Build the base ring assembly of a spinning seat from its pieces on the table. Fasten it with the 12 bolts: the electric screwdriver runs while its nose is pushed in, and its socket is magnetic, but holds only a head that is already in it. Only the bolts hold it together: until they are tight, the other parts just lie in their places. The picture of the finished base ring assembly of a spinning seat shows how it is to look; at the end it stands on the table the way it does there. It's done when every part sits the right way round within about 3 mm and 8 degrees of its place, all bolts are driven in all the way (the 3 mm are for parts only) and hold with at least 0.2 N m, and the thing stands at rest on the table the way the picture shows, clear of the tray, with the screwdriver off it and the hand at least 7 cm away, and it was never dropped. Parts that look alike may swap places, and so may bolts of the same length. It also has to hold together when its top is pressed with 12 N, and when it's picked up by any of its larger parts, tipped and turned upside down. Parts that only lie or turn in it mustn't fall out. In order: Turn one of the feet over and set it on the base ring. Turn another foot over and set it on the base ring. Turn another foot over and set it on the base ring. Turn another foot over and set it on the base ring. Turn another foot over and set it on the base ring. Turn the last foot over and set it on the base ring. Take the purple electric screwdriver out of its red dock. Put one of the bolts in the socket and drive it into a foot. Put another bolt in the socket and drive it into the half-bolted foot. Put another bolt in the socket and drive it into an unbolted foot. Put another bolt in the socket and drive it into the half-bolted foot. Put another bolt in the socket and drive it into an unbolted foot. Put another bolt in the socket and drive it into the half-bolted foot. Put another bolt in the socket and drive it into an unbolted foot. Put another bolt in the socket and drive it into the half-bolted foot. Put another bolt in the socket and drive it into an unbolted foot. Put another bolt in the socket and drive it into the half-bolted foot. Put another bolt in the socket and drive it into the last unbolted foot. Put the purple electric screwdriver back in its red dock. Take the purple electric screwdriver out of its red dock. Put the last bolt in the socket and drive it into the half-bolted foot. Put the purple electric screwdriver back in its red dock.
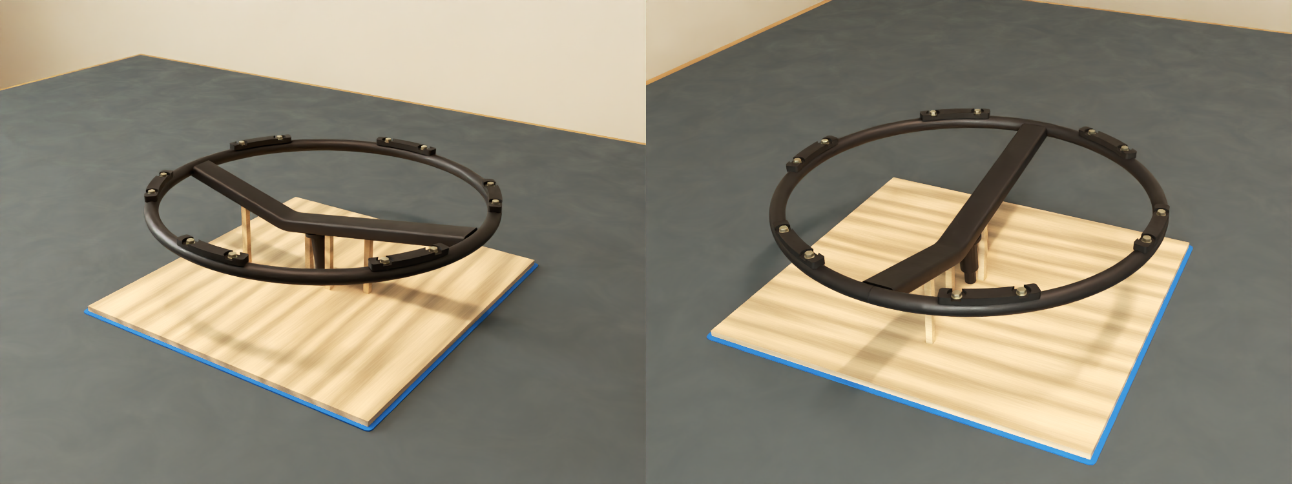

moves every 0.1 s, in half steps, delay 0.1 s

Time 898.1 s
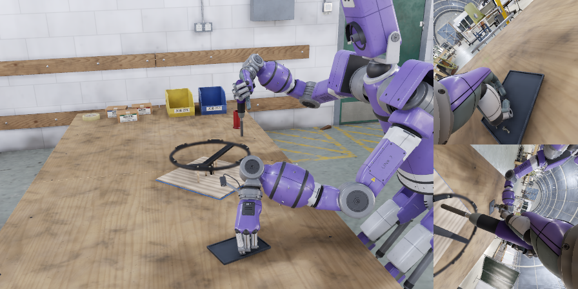C519 R507589643419540457550507414000t566595579i521539584m505530570r489525554e595599694 L513663500500600500513500599003t518466607i518440608m506456574r490460566e589632512

L500504500i501505500
Li500504500
L500502500i500504500
Lt500499500i500504500
Lt500497500
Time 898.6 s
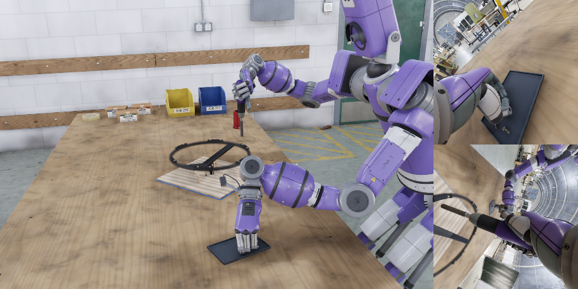C519 R507589643419540457550507414000t566595579i521539584m505530570r489525554e595599694 L513663500500600500513500599000t518462606i519447607m506456574r490460566e589632512

Lt500499500i500499501
Lt500499499i500501499m500500499
Lt500497498i501504498m500500497r500500497
Le503512540
L500498500t500494497i501506497m500500497r500500497
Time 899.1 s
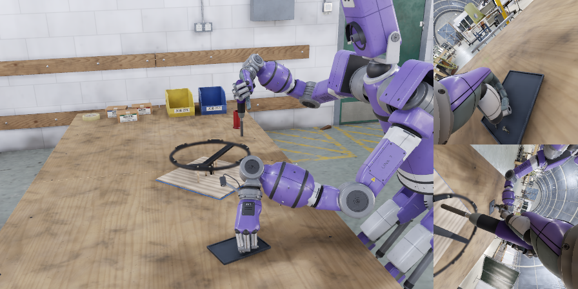C519 R507589643419540457550507414000t566595579i521539584m505530570r489525554e595599694 L513663500500600500513500599000t518461606i519448607m506456572r490460564e589633514

L502494501t501490494i502510494m500500497r500500497
L500490497t501489494i502510493m500500497
L500486500t502488494i503511493m500500497r500500497
L502484501m500500497r500499497
L500484503m500500497
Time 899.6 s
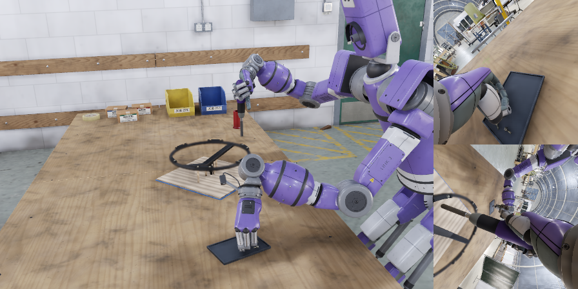C519 R507589642419540457550507414000t566595579i521539584m505530570r489525554e595599694 L513661500500600500513500599000t518460606i519448608m507456568r490460560e589633517

L500488500m500500497r500499498
L498494499i503512492m500500497r500499498
Lm500499498
Lm500499498r500499499
Lr500499499
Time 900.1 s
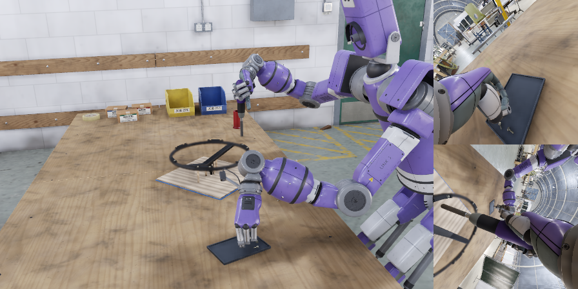C519 R507589643419540457550507414000t566595579i521539584m505530570r489525554e595599694 L513659500500600500513500599000t518460606i519448608m507455563r490457556e588633517

hold
hold
hold
hold
hold
hold
Li503512491
hold
hold
hold
hold
hold
Lt502489493
hold
hold
hold
hold
hold
hold
hold
hold
Lt502489494
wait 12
L500498500
R500498500 L500488500i503512490
L499476502500502500500
L485470508498516493500t501490494
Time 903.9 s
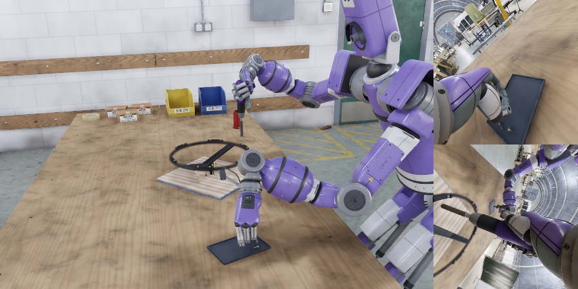C519 R507589643419540456550507414000t566595579i521539584m505530570r489525554e595599694 L513656501500600500513500599000t518460606i519448608m507455562r490457556e587632517

L466470515498534485500
L449478522497550479500
L441488528497560476500
L438494534497564473500
L440494535496564475500
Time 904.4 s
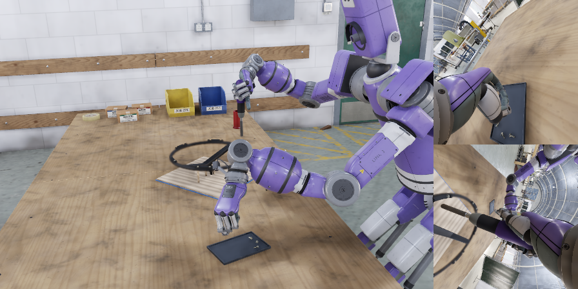C519 R507589643419540457550507414000t566595579i521539584m505530570r489525554e595599694 L501652506518598493554496584000t518460606i519448608m507455562r490457556e578623517

L443490535496564478500
L446488535496564478500
L451488537494564479500
R500498500 L459488538493566481500
R495498490 L466486539492566485500
